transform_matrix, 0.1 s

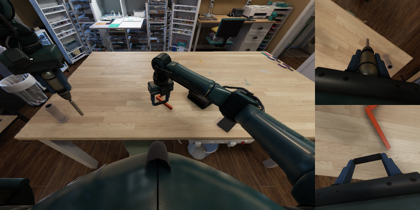R 512 -13 853, 0 0 -100, 36 -93 0, 67. L 392 319 1038, 0 -1 -100, -34 94 0, 33. Base. Head 0 48. Camera 108 0 1271, 67 0 -74, 0 -100 0
right matrix: 0.931 0.364 -0.003 0.512 0.364 -0.931 0.004 -0.013 -0.001 -0.005 -1.000 0.853; gripper: 0.067
left matrix: -0.939 -0.343 -0.001 0.392 -0.343 0.939 -0.006 0.319 0.003 -0.005 -1.000 1.038; gripper: 0.033
base: 0.000 0.000 0.000
head: 0.002 0.839

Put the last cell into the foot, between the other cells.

right matrix: 0.999 0.033 -0.003 0.523 0.033 -0.999 0.000 -0.045 -0.003 0.000 -1.000 0.858; gripper: 0.057
left matrix: -0.939 -0.343 -0.001 0.392 -0.343 0.939 -0.005 0.319 0.003 -0.005 -1.000 1.039; gripper: 0.000
